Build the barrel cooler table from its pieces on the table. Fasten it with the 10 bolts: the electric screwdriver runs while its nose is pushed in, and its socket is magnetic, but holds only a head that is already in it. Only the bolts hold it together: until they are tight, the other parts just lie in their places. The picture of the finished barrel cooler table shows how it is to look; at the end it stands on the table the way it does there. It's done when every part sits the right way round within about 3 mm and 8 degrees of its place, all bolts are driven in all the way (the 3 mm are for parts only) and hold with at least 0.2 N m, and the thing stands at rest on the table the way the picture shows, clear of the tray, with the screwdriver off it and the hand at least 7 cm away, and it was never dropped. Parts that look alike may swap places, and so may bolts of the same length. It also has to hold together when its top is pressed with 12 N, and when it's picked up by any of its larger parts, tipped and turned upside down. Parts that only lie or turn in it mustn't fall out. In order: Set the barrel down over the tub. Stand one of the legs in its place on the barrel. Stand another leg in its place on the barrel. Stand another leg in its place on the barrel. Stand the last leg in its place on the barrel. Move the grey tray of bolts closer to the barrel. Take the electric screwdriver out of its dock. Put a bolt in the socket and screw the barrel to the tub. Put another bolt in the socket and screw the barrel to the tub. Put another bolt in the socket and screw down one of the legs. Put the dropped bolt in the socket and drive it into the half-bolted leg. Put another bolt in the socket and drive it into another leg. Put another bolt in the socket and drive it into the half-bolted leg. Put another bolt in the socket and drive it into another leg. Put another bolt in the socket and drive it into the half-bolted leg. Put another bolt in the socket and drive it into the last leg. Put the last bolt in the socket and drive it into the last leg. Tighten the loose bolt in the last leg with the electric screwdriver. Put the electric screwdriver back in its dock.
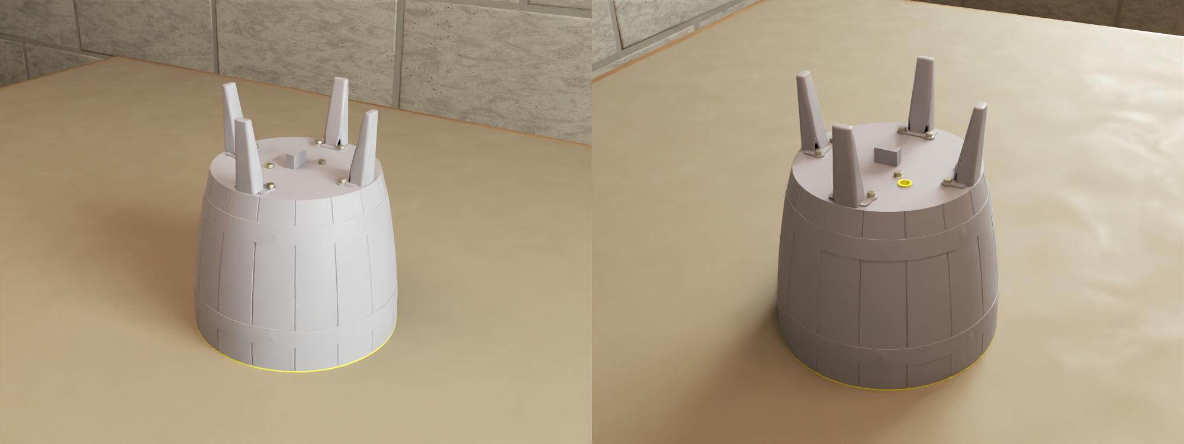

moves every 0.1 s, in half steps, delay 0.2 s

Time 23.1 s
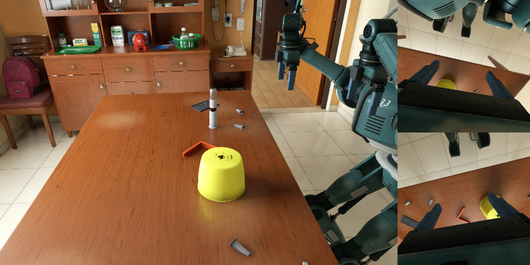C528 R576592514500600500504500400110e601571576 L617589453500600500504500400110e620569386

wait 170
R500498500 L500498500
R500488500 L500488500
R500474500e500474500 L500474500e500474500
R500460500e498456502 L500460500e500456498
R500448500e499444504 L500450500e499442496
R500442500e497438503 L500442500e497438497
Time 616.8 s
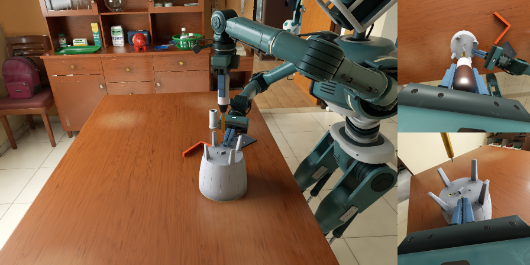C528 R518637479466540415407499537002e568618594 L515583468501600500535500594036e564542413

hold
hold
hold
hold
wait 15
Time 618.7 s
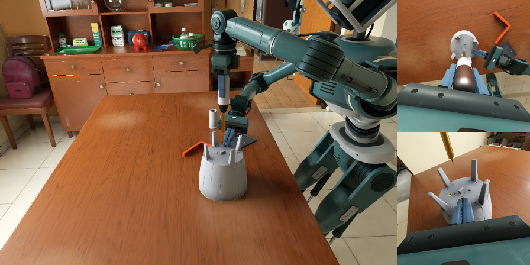C528 R518637479466540415407499537002e568618594 L515583468501600500535500594036e564542413

hold
hold
hold
hold
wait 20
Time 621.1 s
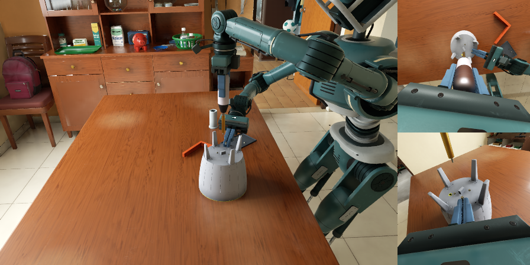C528 R518637479466540415407499537002e568618594 L515583468501600500535500594036e564542413

hold
hold
hold
hold
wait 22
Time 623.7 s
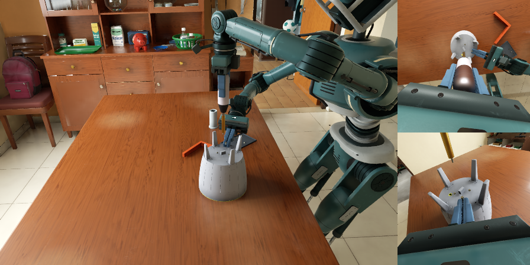C528 R518637479466540415407499537002e568618594 L515583468501600500535500594036e564542413

hold
hold
hold
hold
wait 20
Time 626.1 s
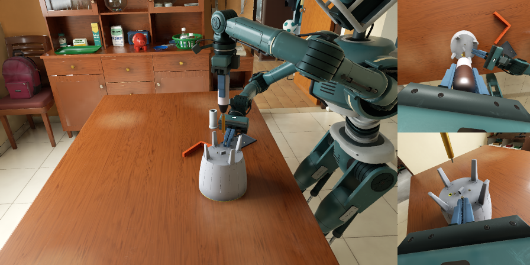C528 R518637479466540415407499537002e568618594 L515583468501600500535500594036e564542413

hold
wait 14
L495506507
L489514515
L481528527
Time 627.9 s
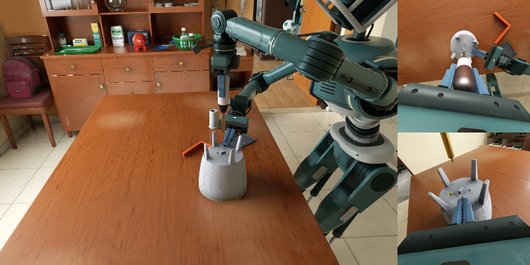C528 R518637479466540415407499537002e568618594 L515583469501600500535500594036e564542413

L477538534
L473544538
L473544536
L480540529
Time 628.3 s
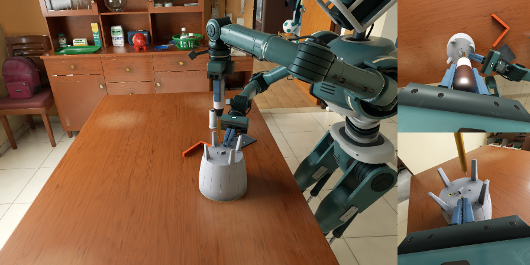C528 R518637479466540415407499537002e568618594 L511590474501600500535500594036e560544418

L487534515
L493526506
L498518500
L500512500
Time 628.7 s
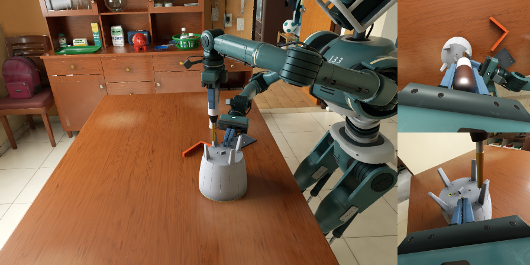C528 R518637479466540415407499537002e568618594 L507598479501600500535500594036e557549423

L500508500
L500506500
L500506500
L500506500
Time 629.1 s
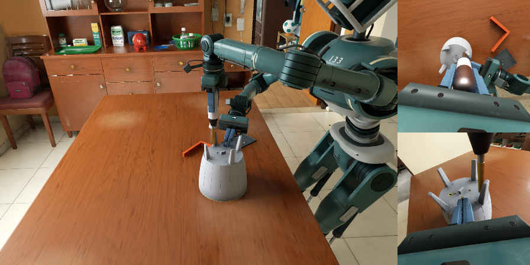C528 R518637479466540415407499537002e568618594 L507601480501600500535500594036e556550423

L498504500
L498504500
L500504500
hold
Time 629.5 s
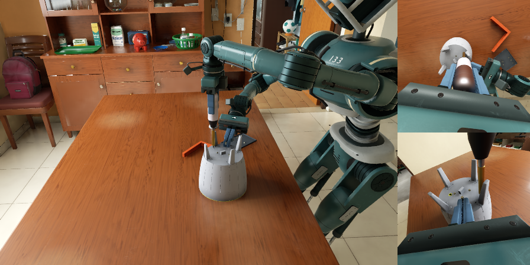C528 R518637479466540415407499537002e568618594 L507602480501600500535500594036e556551423

L500500498
hold
hold
hold
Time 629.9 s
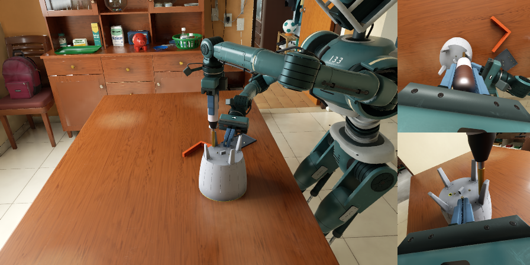C528 R518637479466540415407499537002e568618594 L507603479501600500535500594036e556551423

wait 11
L502500500
L502504500
L502506498
L500508498
L498512500
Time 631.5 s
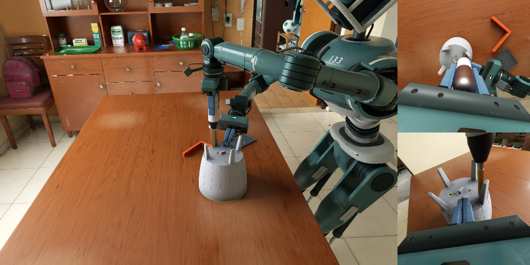C528 R518637479466540415407499537002e568618594 L507604479501600500535500594036e556552422

L500512500
R500508502502500498500
L502508500
L500508502
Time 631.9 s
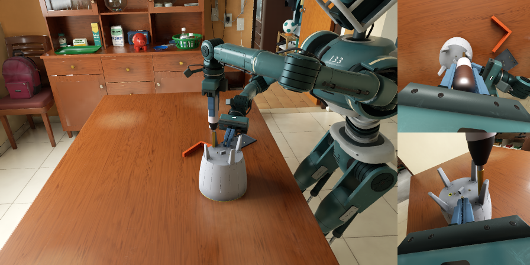C528 R518637479466540415407499537002e568618594 L507604479500600500535500594036e556552422

L498508502
L497508503
L496508501
L498508498
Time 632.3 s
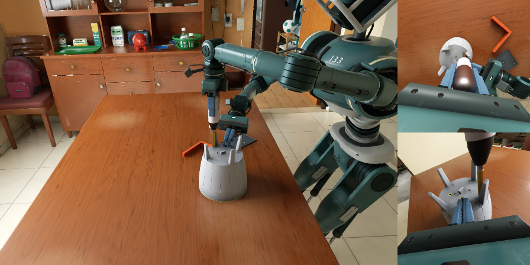C528 R518637479466540415407500537002e568618594 L507604480500600500535500594036e556552423

hold
L500508498
L502508498
L502506500
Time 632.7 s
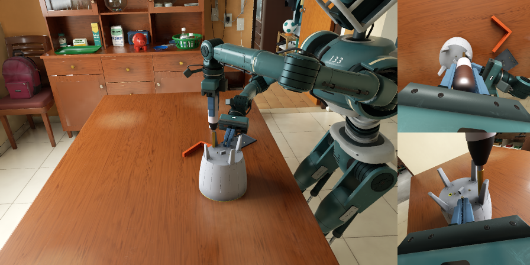C528 R518637479466540415407500537002e568618594 L507604479501600500535500594036e556552423

L500506500
hold
hold
hold
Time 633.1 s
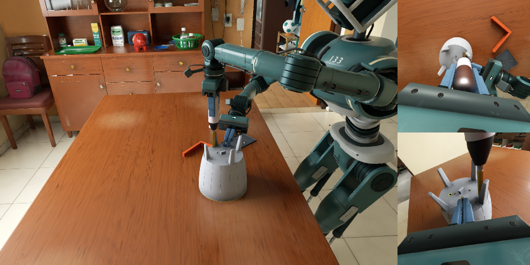C528 R518637479466540415407500537002e568618594 L507604479500600500535500594036e556552422

L500504500
L500500502
L500498502
hold
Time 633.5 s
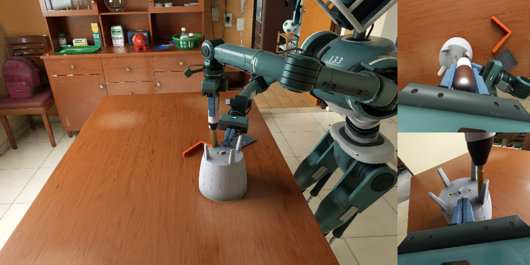C528 R518637479466540415407500537002e568618594 L507604479500600500535500594036e556552422

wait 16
L500500500
hold
hold
L500496500
L500492498
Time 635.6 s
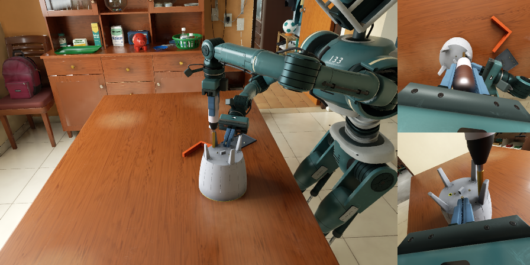C528 R518637479466540415407500537002e568618594 L507604480500600500535500594036e556552423

L500480498
L499462496
L505454495
L512456491
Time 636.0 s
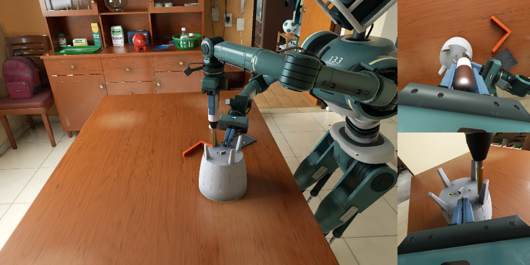C528 R518637479466540415407500537002e568618594 L507600479501600500535500594036e556550423

L520466490e515476484
L526478486
L526488486
L518494490
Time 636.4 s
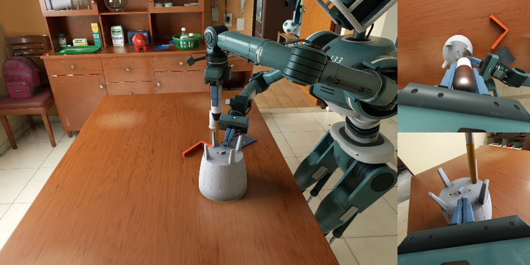C528 R518637479466540415407500537002e568618594 L511594477500600500535500594036e559546420

L511496496
hold
hold
hold
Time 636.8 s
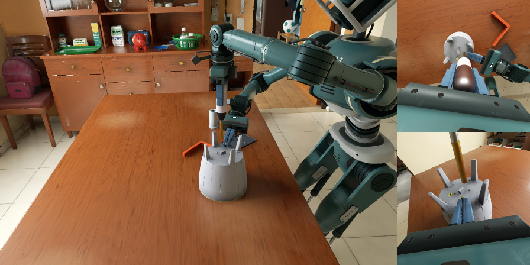C528 R518637479466540415407500537002e569618594 L514593475501600500535500594036e560545417

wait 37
L500500502
L508504507
L517510513
L519516514
L517520513
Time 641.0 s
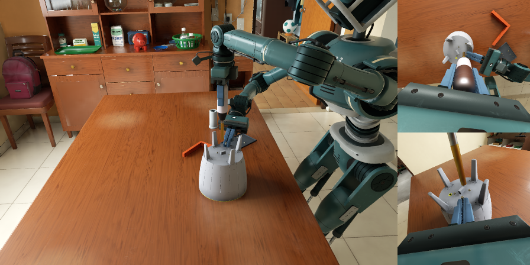C528 R518637479466540415407500537002e569618594 L515594476501600500535500594036e560546417

L510518508
L503512503
L500506500
L500504498
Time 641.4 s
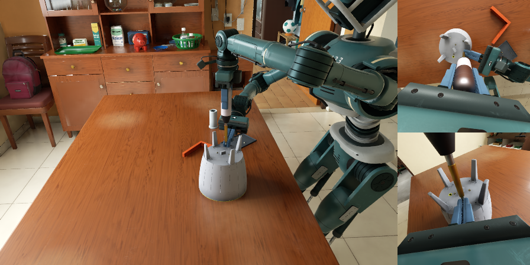C528 R518637479466540415407500537002e569618594 L518598479501600500535500594036e560547417

hold
hold
hold
hold
hold
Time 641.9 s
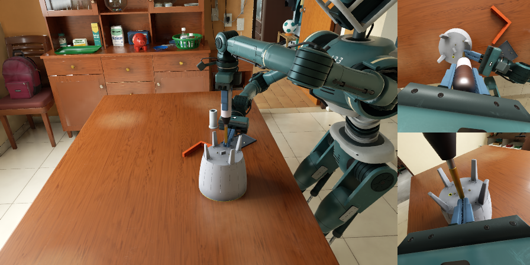C528 R518637479466540415407500537002e569618594 L518599479501600500535500594036e560547416

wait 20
L500500500
L500502500500498500500
L500502500500478500500
L500504500500456500500
L498502500500444500500
L498502500500440500500
L498502500498440500500
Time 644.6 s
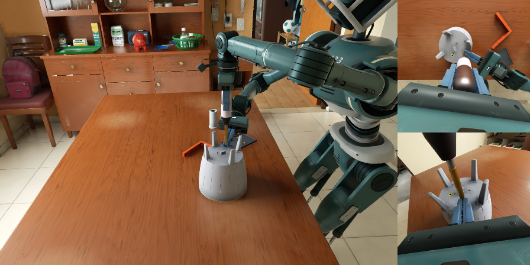C528 R518637479466540415407500537001e568618594 L518599479501600500514499599036e560547416

L498502502498440500500
L498502500498442500500e505486505
L500502500500442500500
L500496500500440500500
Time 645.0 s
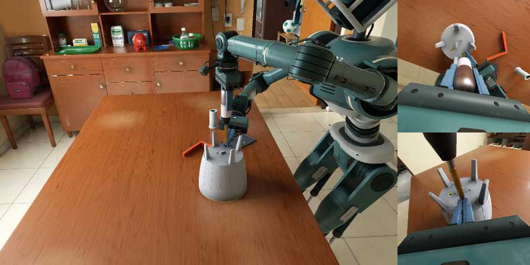C528 R518637479466540415407500537002e568618594 L518599479501600500466500594036e561545417

L498498500498440500500
L498496500498440500500
L498496500498444500500
L498496500500462500500
